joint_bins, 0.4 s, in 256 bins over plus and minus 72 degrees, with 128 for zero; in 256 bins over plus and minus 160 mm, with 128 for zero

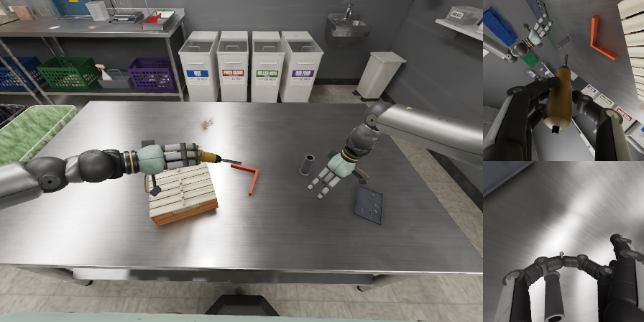R joints 88 49 -104 80 -71 11 -6, 563 -323 72, -5 18 -98, -61 78 17, 0, tips 0 -9 129, 23 79 145, 0 5 131, -23 84 143. L joints 87 81 -107 126 -6 12 30, 517 155 269, 46 -83 -32, 47 54 -70, 31, tips 0 20 144, 23 -14 144, 0 -28 146, -23 -17 145. Torso joints 719. Base. Camera 134 2 684, 66 1 -75, 2 -100 0

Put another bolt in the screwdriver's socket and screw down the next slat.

130 119 131 133 129 135 191 0 128 128 128 128 128 128 128 128 128 128 128 128 128 128 127 128 129 128 127 32 128 128 128 128 128 128 128 128 128 128 128 128 131 128 128 128
